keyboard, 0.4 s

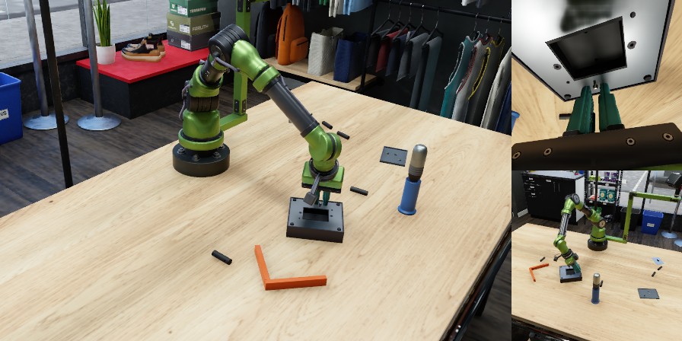R 203 683 1129, 12 88 46, -97 0 24, 12. Camera 732, 2 48 88, 100 -5 0

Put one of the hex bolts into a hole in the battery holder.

> a1 r5 k2 z15
